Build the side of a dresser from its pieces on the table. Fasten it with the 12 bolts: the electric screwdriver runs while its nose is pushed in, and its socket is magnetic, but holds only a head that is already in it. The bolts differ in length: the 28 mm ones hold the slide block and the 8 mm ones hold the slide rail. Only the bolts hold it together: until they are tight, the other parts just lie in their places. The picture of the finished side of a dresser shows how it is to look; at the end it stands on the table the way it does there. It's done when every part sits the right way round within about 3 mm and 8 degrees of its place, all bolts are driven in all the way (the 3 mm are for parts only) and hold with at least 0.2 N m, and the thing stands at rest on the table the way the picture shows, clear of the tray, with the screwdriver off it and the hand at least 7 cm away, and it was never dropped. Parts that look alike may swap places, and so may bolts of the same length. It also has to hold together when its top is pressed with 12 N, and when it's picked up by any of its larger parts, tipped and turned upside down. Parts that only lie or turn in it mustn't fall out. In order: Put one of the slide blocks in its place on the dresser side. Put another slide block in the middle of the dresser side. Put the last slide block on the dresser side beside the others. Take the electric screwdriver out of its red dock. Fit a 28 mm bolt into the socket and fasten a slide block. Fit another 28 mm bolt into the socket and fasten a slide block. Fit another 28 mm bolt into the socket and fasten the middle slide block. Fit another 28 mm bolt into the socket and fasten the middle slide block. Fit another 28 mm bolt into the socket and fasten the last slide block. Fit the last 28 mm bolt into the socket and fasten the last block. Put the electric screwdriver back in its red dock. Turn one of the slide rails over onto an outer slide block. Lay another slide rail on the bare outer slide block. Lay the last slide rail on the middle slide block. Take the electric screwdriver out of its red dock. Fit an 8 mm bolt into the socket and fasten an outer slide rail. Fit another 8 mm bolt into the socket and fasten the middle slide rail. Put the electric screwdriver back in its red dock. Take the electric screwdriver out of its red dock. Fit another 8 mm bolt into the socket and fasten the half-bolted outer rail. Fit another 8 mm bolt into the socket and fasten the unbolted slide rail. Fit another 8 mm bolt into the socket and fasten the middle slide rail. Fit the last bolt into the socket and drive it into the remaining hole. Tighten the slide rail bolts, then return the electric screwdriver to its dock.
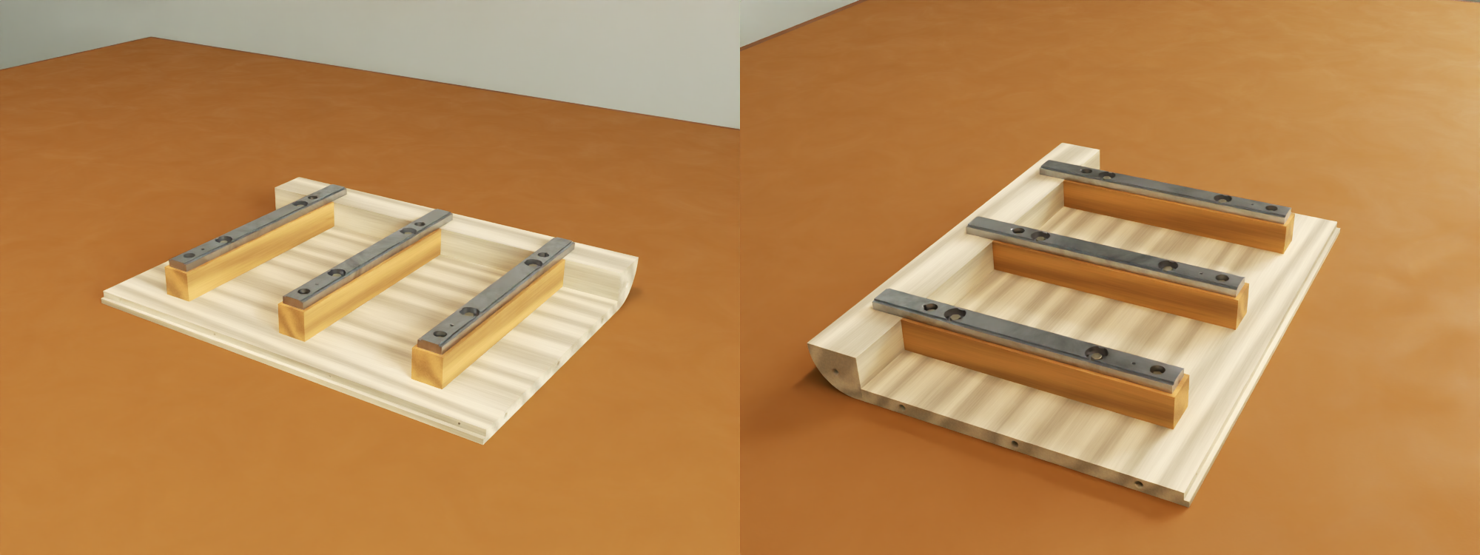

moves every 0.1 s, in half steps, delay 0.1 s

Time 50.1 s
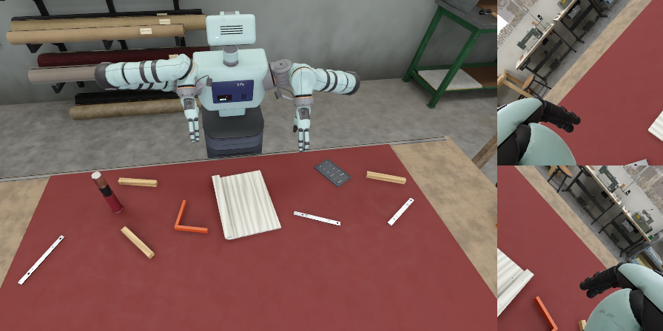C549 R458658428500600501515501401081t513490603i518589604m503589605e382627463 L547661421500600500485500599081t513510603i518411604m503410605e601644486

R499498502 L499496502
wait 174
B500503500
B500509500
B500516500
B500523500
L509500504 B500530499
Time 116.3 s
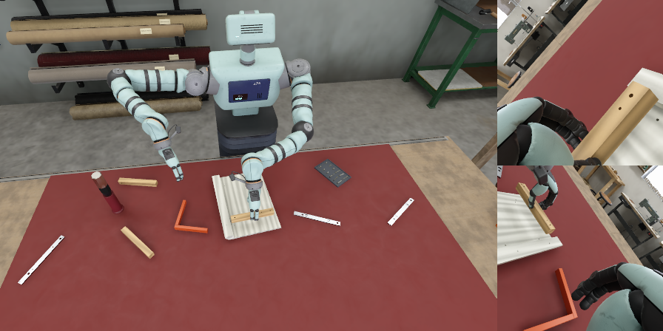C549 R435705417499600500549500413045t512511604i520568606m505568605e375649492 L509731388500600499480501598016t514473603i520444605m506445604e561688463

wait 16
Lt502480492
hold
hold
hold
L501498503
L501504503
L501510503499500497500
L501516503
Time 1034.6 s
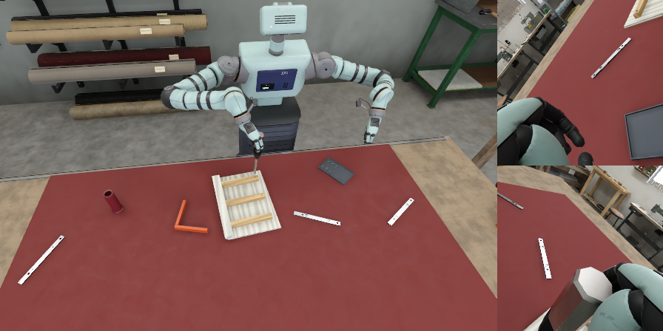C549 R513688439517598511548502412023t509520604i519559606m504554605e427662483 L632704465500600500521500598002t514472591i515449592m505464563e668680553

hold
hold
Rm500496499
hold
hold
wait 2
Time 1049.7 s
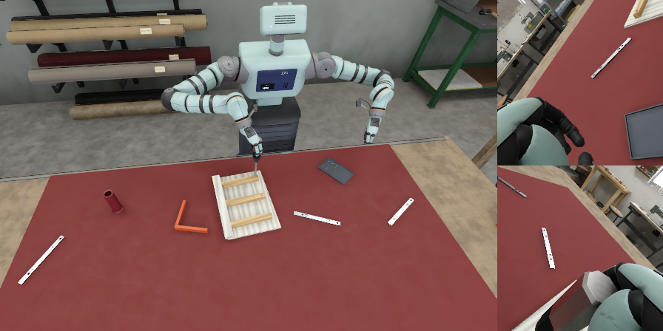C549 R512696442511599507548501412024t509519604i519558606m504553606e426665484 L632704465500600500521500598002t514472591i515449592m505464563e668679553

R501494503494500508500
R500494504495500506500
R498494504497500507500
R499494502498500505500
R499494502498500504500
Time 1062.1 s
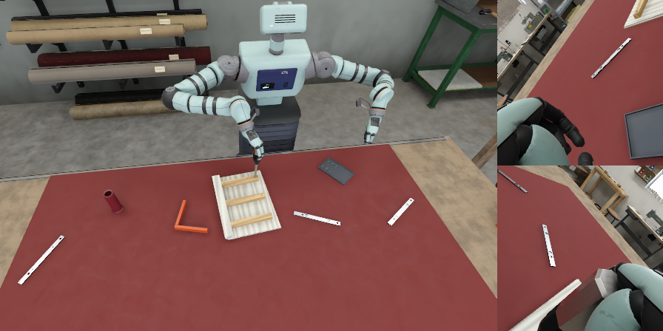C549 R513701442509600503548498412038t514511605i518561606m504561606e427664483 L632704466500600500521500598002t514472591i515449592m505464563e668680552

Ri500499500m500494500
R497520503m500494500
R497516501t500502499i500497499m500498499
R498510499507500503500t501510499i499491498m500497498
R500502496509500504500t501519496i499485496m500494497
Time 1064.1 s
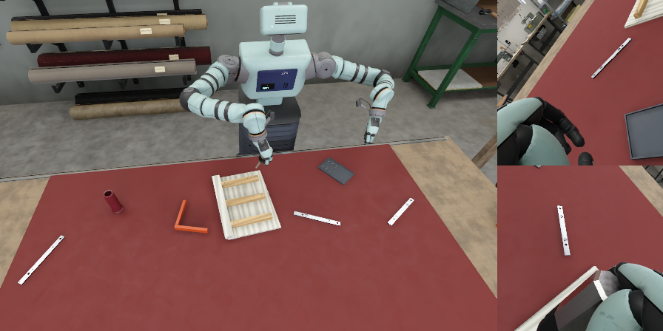C549 R519692431498591542544539419025t512517604i517557606m503553605e446655470 L632704465500600500521500598002t514472591i515449592m505464563e668679553

R466460570479502478500
R467462573476502480500
R470466572475500482500
R476476557482498487500
R484486536488500492500t503523494
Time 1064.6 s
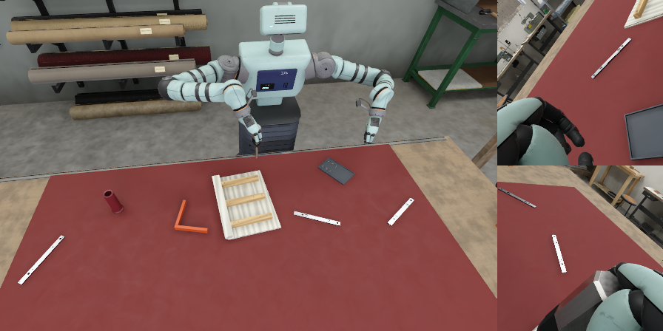C549 R511682448518596522548511413025t512517604i517556606m503553605e424652486 L632704466500600500521500598002t514472591i515449592m505464563e668679553

R491492516493500497500
hold
R499496502
R498496504503500499500m501492497
hold
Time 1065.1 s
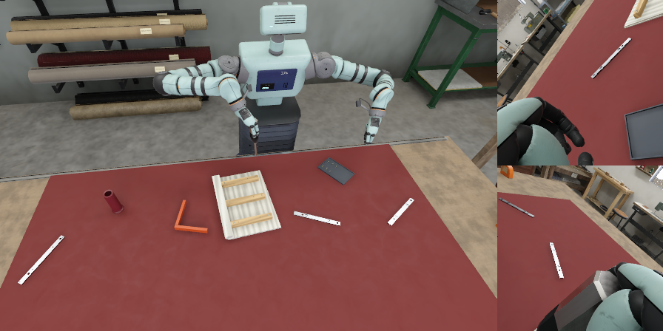C549 R510681453521597516548504413025t512517604i517556606m503552605e419651492 L632704465500600500521500598002t514472591i515449592m505464563e668679553

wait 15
R499494502
hold
hold
hold
hold
hold
hold
hold
hold
hold
hold
hold
hold
hold
hold
Rm501493497
hold
hold
hold
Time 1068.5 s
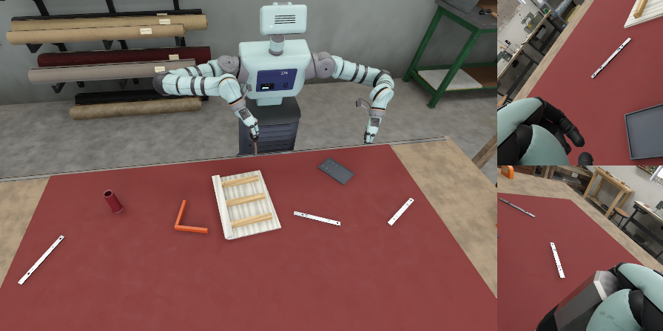C549 R509681453521596517548504413025t512517604i518556606m503552606e419651492 L632704465500600500521500598002t514472591i515449592m505464563e668680553

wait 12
R495494498 L499490502
R483492488497502501500 L498478504
R467488476497506501500m500493497 L498458504
R449482462497508501500 L502436505
R436478452497510503500 L501420507
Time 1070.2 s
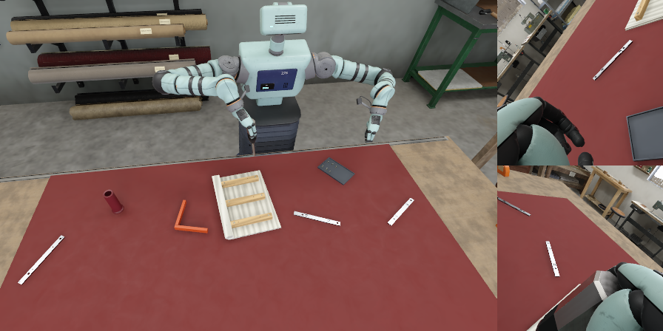C549 R506680450521597515547504412025t512517604i518556606m503552606e418650494 L632700465500600500521500598002t514472591i515449592m505464563e669676552

R432476445494510504500 L499408506e503442488
R430474442494510504500 L499410506
R426472440494512504500 L501424503
R427472443496512505500 L500446500
R429474444496512505500 L499470502
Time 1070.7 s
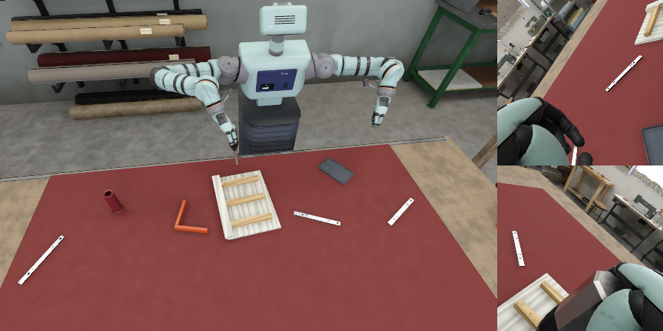C549 R487675434519598509538501407025t512517604i517556606m503552605e414649499 L632678466501600500521500598002t514472591i515449592m505464563e670660550

R431474443494512504500 L501486503
R432476441494512504500
R432478441496512505500
R430478442496512505500
R427478443494512504500
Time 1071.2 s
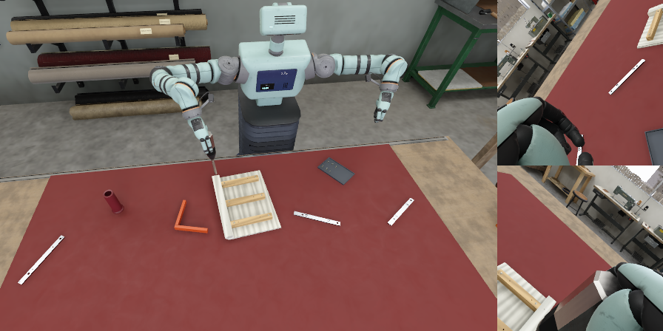C549 R468669417517599504528499404025t512517604i517556606m503552605e415649498 L632674466500600500521500598002t514472591i515449592m505464563e669657550

R429478444493512506500
R431478443495512506500
R438478443496512505500
R453480454496510505500
R470486469496506505500
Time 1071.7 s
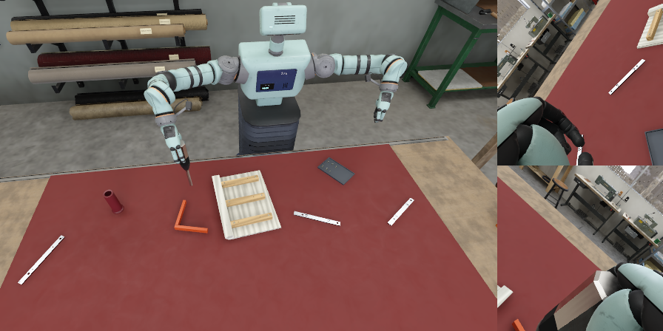C549 R448665401513599499517497402025t512517604i517556606m503552605e421650490 L632674466501600500521500598002t514472591i515449592m505464563e669657550

R485490484497504503500 L500496504
hold
hold
hold
hold
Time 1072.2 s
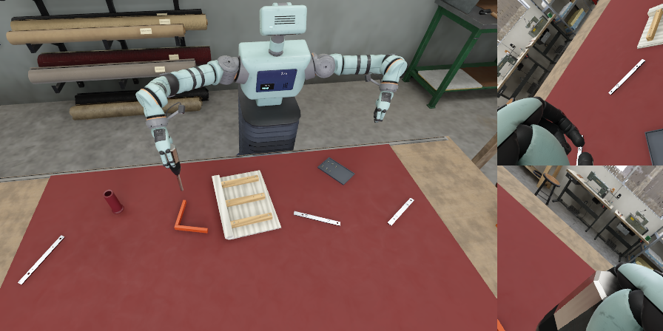C549 R443664396511599497514495401025t512517604i517556606m503552605e423650487 L632674466500600500521500598002t514472591i515449592m505464563e669657550

hold
R501494503 B499497500
B497489500
B495478500
Rm501494498 B493467500
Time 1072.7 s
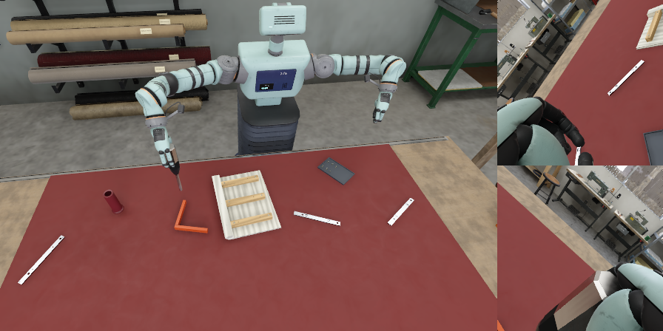C549 R441663396511599497514495401025t512517604i517556606m503552605e421650488 L630675466500600500521500598002t514472591i515449592m505464563e667657550

B490457500
B488449500
Ri499480492 B486443500
B485439500
B485438500
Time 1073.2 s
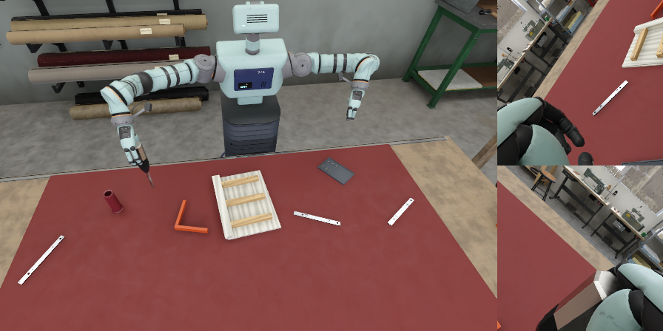C549 R413664398511599497514495401025t512517604i517556606m503552606e396650490 L602674469500600500521500598002t514472591i515449592m505464563e642657552

B485437500
B486439500
B487443500
B488449500
B489456500
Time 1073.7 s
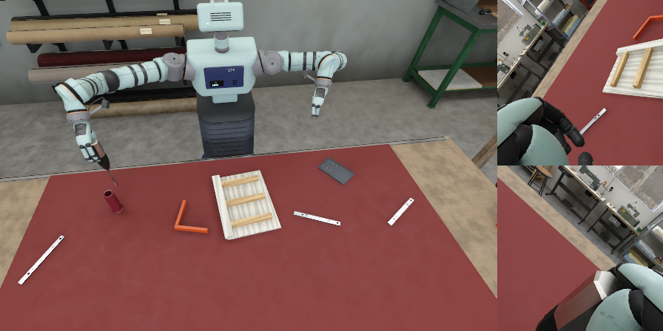C549 R378664401512599497514495401025t512517604i517556606m503552606e362650493 L567674472501600500521500598002t514472591i515449592m505464563e608657555

B491465500
B494476500
B497488500
hold
Rt502523494
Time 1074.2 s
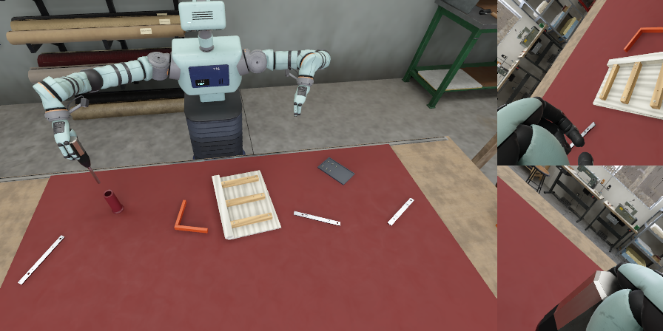C549 R364664403512599497514495401025t512517604i517556606m503552606e345650494 L553674473501600500521500598002t514472591i515449592m505464563e591658557

hold
hold
hold
hold
hold
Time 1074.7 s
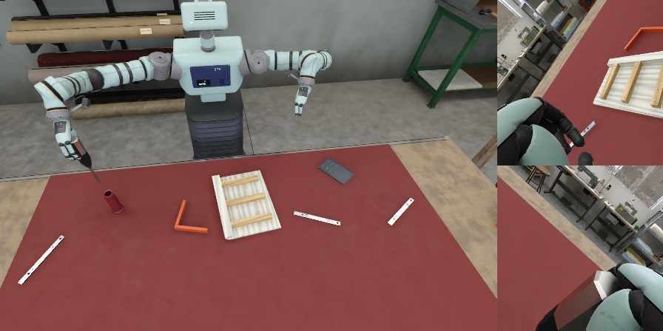C549 R365664403511599497514495401025t512516604i517556606m503552606e345650495 L554674473501600500521500598002t514472591i515449592m505464563e591657557

hold
hold
hold
Rt501523494
hold
R501498503
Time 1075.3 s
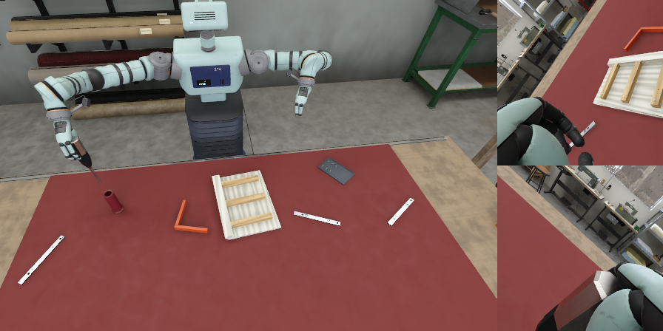C549 R365664403511599497514495401025t512516604i517556606m503552606e345650495 L554674473500600500521500598002t514472591i515449592m505464563e591657557

R503502503
R506510505
R507518503
R508522501
R508524501
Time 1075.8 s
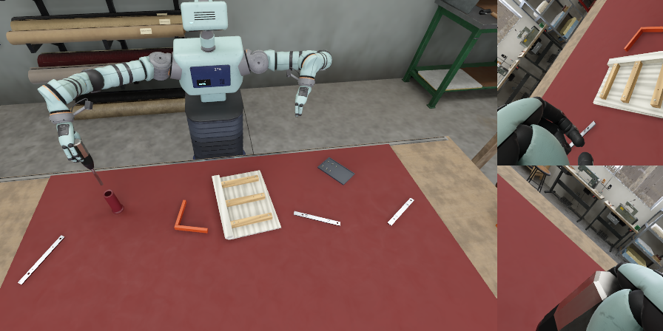C549 R366667403511599497514495401025t512516604i517556606m503552606e344651495 L554674473500600500521500598002t514472591i515449592m505464563e591657557

R505520502
R503512503501498498500t502523494
R503504503
R501498503500500500500
hold
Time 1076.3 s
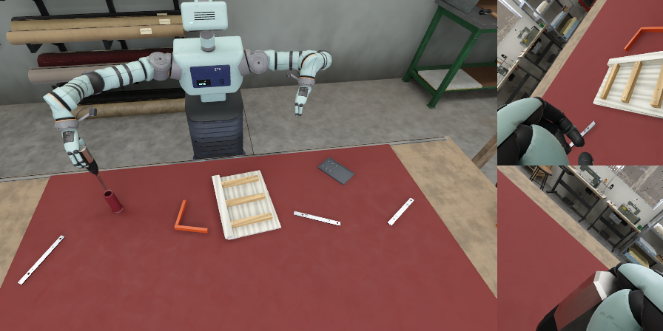C549 R367673402512599497515495401025t512516604i517556606m503552606e343654496 L554674473500600500521500598002t514472591i515449592m505464563e591657557

hold
hold
hold
R500494504
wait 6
Rt503523494
hold
hold
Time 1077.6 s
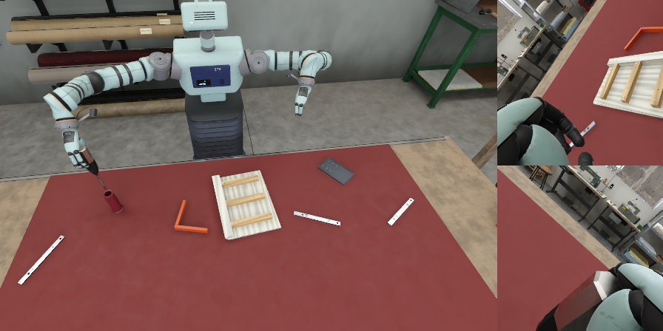C549 R367673403512599497514495401025t512516604i517556606m503552606e343654496 L554674473500600500521500598002t514472591i515449592m505464563e591657557

hold
hold
hold
hold
Rt502523494
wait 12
R501496503
R500500504m500495498
R500510504t501523494
R503518503
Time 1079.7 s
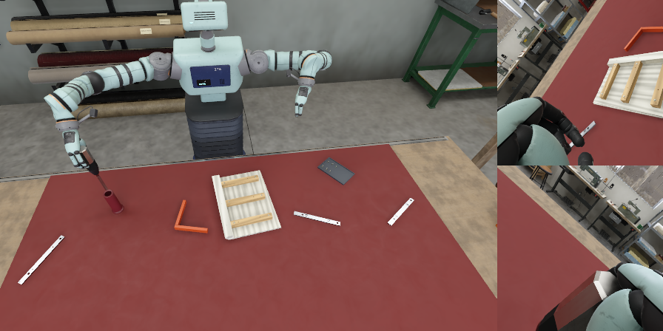C549 R367675403512599497514495401025t512516604i516556606m503552606e343654496 L554674473500600500521500598002t514472591i515449592m505464563e591657557

R501530503
R499542502
R500552500497500501500t503523494
R502556501
R500552504500500500500
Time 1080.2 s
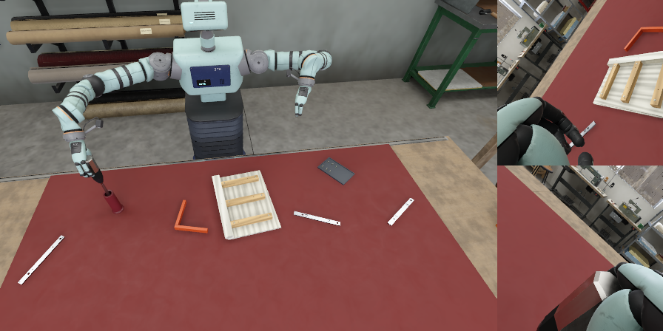C549 R367687402511599496514494401025t511517604i516556606m503552606e342658497 L554674473500600500521500598002t514472591i515449592m505464563e591657557

R499548506
R500538504
R503526503
R501516503
R500508504
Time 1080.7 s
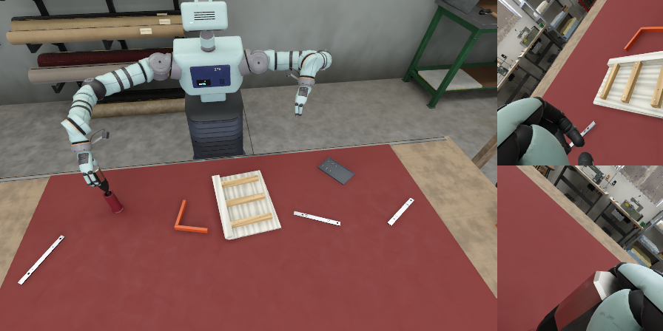C549 R368699402511599496515495401025t511517604i516556606m503552606e340664498 L554674473500600500521500598002t514472591i515449592m505464563e591657557

hold
hold
hold
R499494502i501480492
hold
Ri500480493
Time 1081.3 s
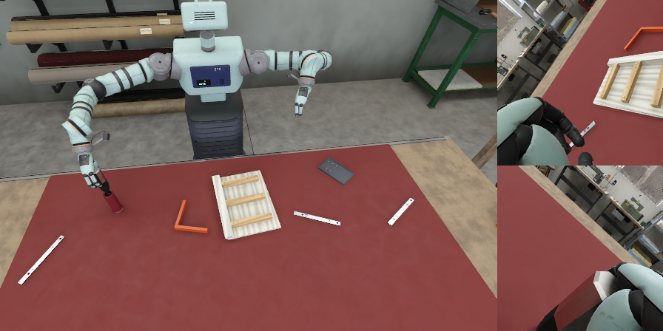C549 R367700402511599497514495401025t511517604i519556606m503552606e340664499 L554674473500600500521500598002t514472591i515449592m505464563e591657557

Ri498482493
hold
R500496504t504523494
R500500504
R500502504t505523494
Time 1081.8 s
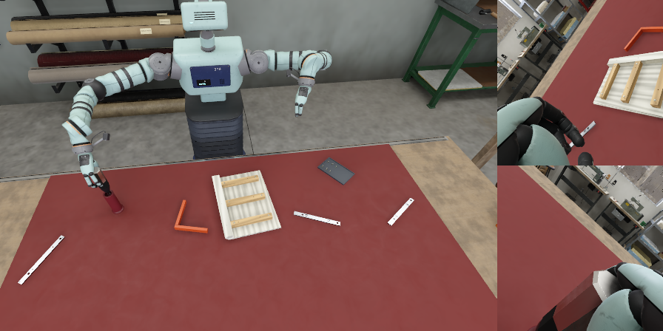C549 R367700403511599496514495401024t511517604i521555606m503552606e340664499 L554674473500600500521500598002t514472591i515449592m505464563e591657557

R500502504i496482493
R500502504t505523494
R501504503
R499504502i498481493
R499504502
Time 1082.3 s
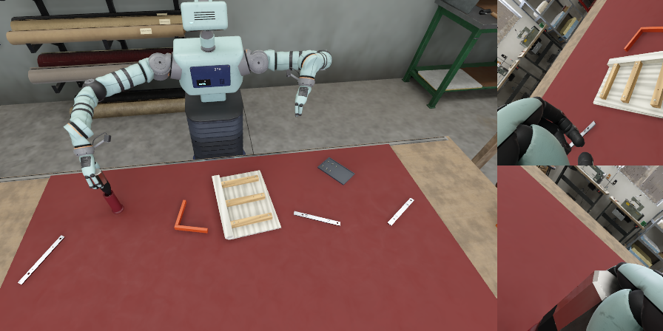C549 R367703403511599497515495401025t512517604i519556606m503552606e340665499 L554674473500600500521500598002t514472591i515449592m505464563e591657557

R501504503
R501504503t505523493
R501494503
Rt505523494
hold
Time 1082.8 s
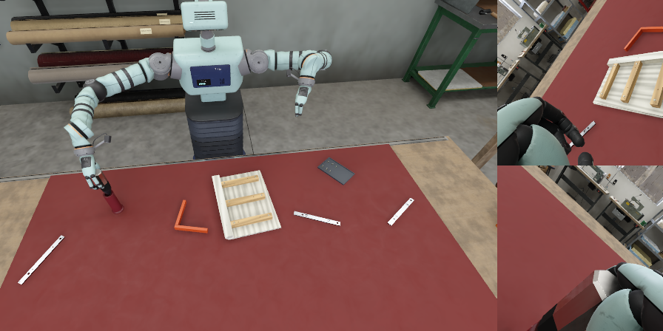C549 R367703403511599497514495401024t513517604i521556606m503552605e340666499 L554674473500600500521500598002t514472591i515449592m505464563e591657557

hold
hold
hold
Ri496480492
R501496503t502512498i498490497m500498499
Rt499500500i501500500m500500501
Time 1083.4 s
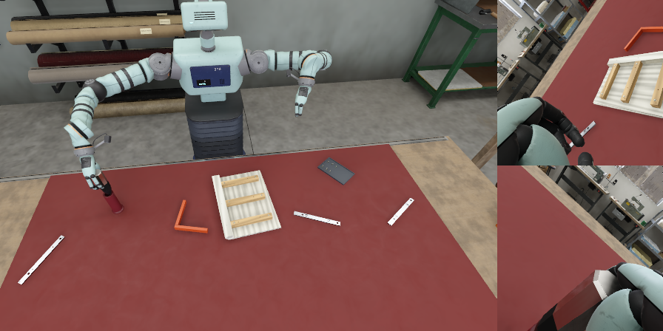C549 R367703403511599497514495401025t513517604i519556606m503551605e340666499 L554674473500600500521500598002t514472591i515449592m505464563e591657557

Rt500499500i502501500m500501500
Rt500499500i501501500m500502500
Rt500498500i500501500m500502500
Rt500498500i500502500m500503500
Rt500493499i499510499m500512499
Rt500495500i498508499
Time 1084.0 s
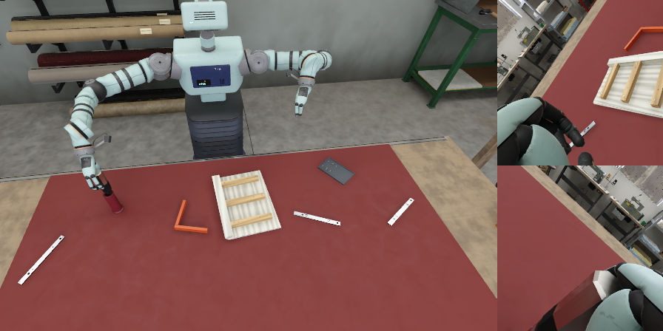C549 R367703403511599496514495401031t512513604i521559606m503554606e340666499 L554674473500600500521500598002t514472591i515449592m505464563e591657557

Rt500498500i498505499
Rt500502500m501503500
Rt500497500i499505500m501507500
Rt500494500i499509500m501510500
Rm500508500
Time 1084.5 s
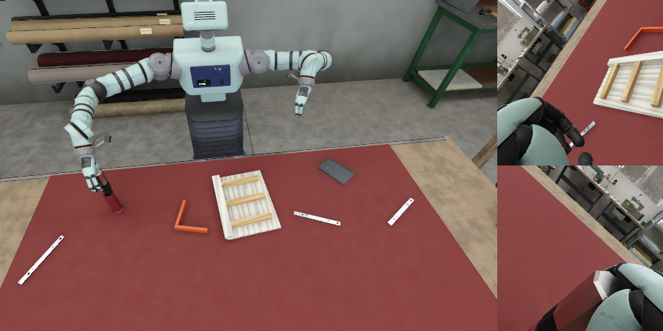C549 R367703403511599497514495401045t512510604i518567605m503567605e340666499 L554674473500600500521500598002t514472591i515449592m505464563e591657557

Ri500504500
hold
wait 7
R498494504
R497488503
R499476502
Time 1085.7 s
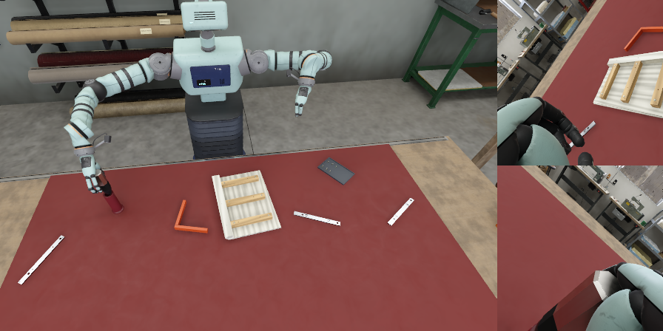C549 R367703403511599497514495401058t512504604i518575605m503574605e340666499 L554674473500600500521500598002t514472591i515449592m505464563e591657557

R501460503
R501440503
R501422503
R501414503
R499412502
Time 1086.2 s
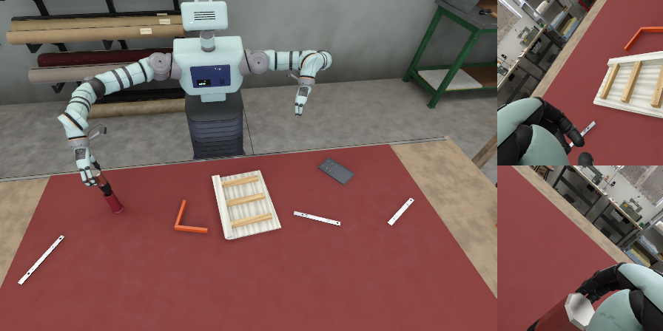C549 R367691403511599496514495401058t512504604i518575605m503574605e341661498 L554674473500600500521500598002t514472591i515449592m505464563e591657557

R499422502
R499442502
R499466502
R501484503
hold
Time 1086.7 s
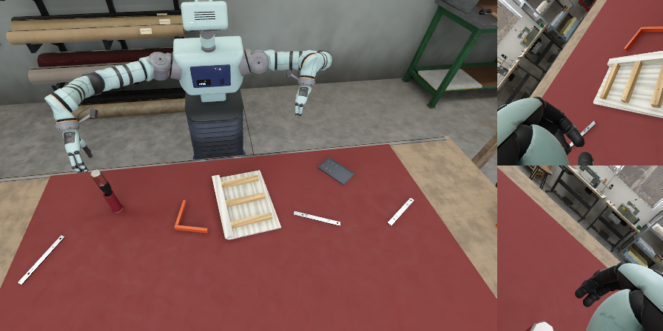C549 R367674403511599497514495401058t512504604i518575605m503574605e343655496 L554674473500600500521500598002t514472591i515449592m505464563e591657557

hold
hold
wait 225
B500498500
B500495500
B501490500
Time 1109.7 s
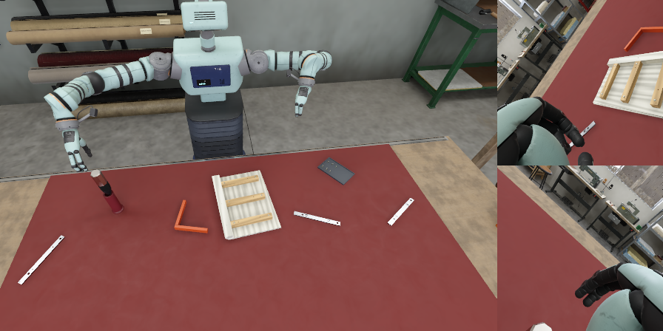C549 R367673403511599496514495401058t512504604i518575605m503574605e343655496 L554674473500600500521500598002t514472591i515449592m505464563e591657557

B501485500
B502480500
B502476499
B502471499
B503467500
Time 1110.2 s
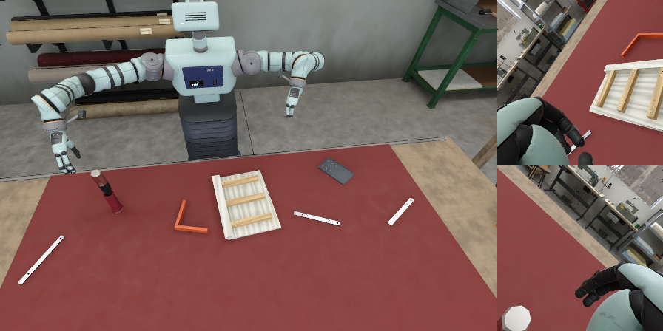C549 R356673400511599497514495401058t512504604i518575605m503574605e334655494 L543674471500600500521500598002t514472591i515449592m505464563e582657555

B503462500
B503458499
B503454499
B504451500
B504447500
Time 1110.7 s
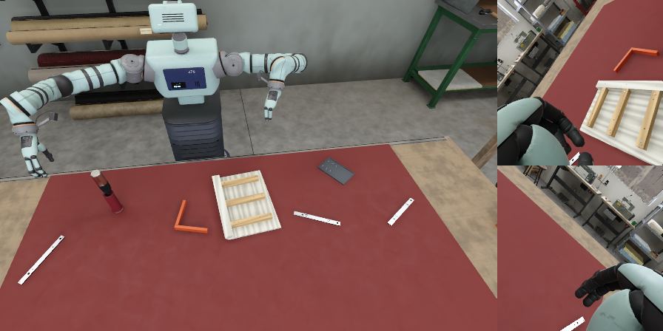C549 R334673396511599496514495401058t512504604i518575605m503574605e313655489 L521674466500600500521500598002t514472591i515449592m505464563e561657550

B504444499
B505441499
B505438499
B505435499
B505433499
